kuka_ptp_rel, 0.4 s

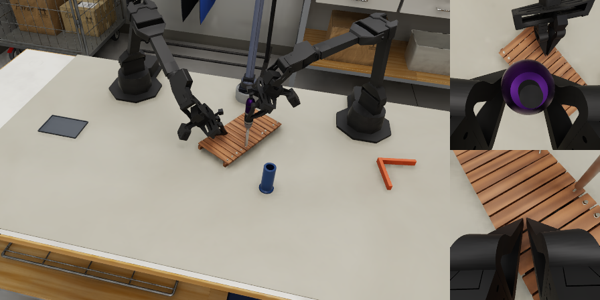R joints 47 27 99 50 53 -104, 286 -39 35, -32 55 -77, 87 50 0, 4. L joints 54 12 90 11 54 -26, 326 47 163, 12 -43 -90, -97 -26 0, 30. Camera 1261 138 887, -72 -12 -69, -21 98 4

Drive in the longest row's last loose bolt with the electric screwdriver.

L: GRIP(25.1)
